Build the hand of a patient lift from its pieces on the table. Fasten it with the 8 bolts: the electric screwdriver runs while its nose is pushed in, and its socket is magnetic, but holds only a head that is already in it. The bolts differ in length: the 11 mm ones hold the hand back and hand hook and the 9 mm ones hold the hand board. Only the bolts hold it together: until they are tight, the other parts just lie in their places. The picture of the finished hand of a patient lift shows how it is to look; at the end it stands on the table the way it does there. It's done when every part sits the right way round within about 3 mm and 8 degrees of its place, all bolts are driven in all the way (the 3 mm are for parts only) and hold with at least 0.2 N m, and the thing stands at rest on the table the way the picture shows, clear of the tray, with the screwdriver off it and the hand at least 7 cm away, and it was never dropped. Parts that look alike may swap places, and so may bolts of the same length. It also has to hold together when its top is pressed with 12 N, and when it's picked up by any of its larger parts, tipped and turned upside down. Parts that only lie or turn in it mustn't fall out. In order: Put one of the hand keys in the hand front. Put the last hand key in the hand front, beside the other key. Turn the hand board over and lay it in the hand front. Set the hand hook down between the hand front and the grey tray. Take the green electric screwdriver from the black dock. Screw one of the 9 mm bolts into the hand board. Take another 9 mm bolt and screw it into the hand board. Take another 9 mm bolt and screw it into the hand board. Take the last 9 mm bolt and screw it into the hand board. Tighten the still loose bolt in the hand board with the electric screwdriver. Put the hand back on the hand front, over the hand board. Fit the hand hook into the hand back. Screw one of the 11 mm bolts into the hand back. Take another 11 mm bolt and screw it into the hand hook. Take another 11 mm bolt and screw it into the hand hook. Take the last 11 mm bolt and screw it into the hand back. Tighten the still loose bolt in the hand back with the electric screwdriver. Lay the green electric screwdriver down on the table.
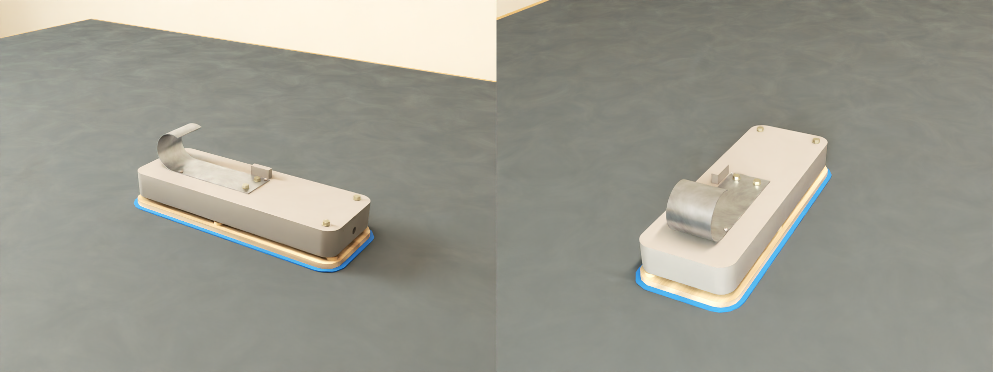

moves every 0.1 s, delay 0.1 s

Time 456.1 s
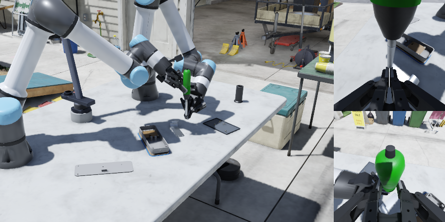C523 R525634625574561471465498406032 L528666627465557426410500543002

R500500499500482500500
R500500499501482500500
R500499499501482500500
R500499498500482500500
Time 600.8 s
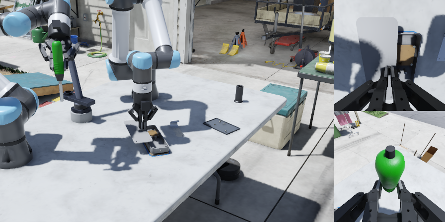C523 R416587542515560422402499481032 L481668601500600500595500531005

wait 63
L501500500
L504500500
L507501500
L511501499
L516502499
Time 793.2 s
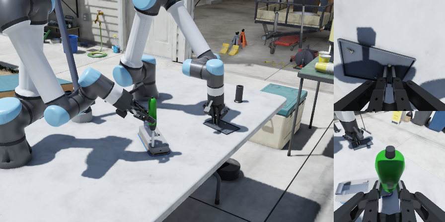C523 R491647574578561514519498402032 L564682647511598518415500553008

hold
hold
hold
hold
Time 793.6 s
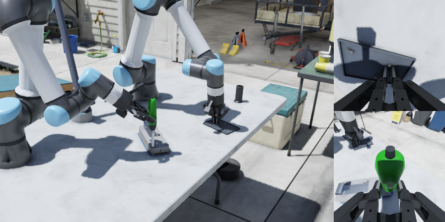C523 R491647574578561514519498402032 L564682647511598518415500553008

hold
hold
hold
hold
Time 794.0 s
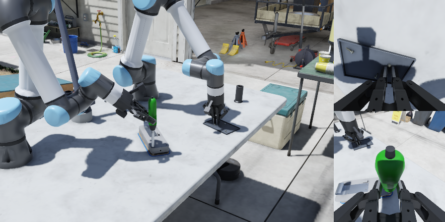C523 R491647574578561514519498402032 L564682647511598518415500553008

hold
hold
hold
hold
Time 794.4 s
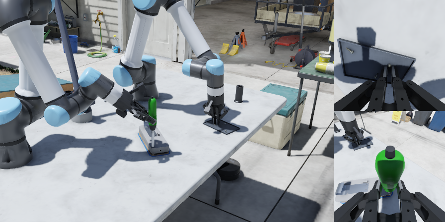C523 R491647574578561514519498402032 L564682647511598518415500553008

hold
hold
hold
hold
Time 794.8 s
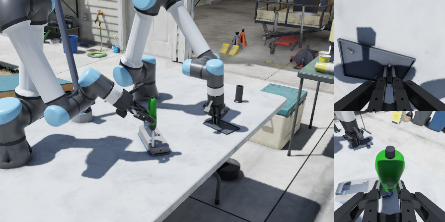C523 R491647574578561514519498402032 L564682647511598518415500553008

L500501500500500500495
hold
hold
hold
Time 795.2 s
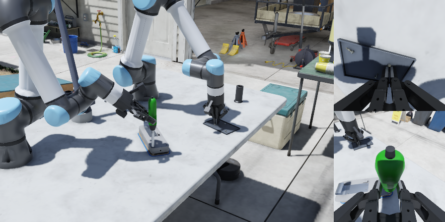C523 R491647574578561514519498402032 L564682647511598518415500553002

hold
R500500500
R500499500
R500498500
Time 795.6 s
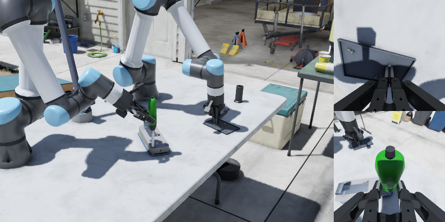C523 R491647574578561514519498402032 L564682647511598518415500553002

R500497500
R500496500
R500494500
R500494500
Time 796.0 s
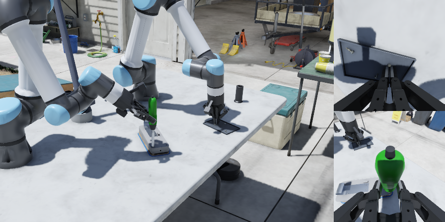C523 R491646574578561514519498402032 L564682647511598518415500553002

R500495500
R500496500
R500497500
hold
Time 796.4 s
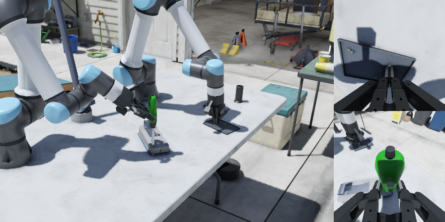C523 R491645574578561514519498402032 L564682647511598518415500553002

hold
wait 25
L500498500
L500493500
L499487499499500502500
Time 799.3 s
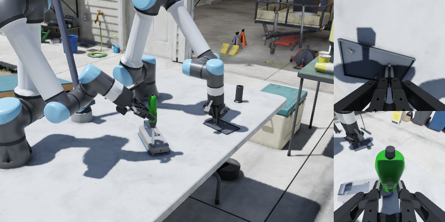C523 R491644574578561514519498402032 L564681647511598518415500553002

L496482498497500504500
L493480496494501507500
L491481495491501511500
L489483494490501513500
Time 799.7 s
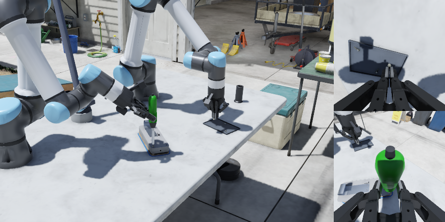C523 R491644574578561514519498402032 L561673645504599511416497554002

L487484493489501514500
L486486492488501514500
L486487492487500514500
L485489492486499514500
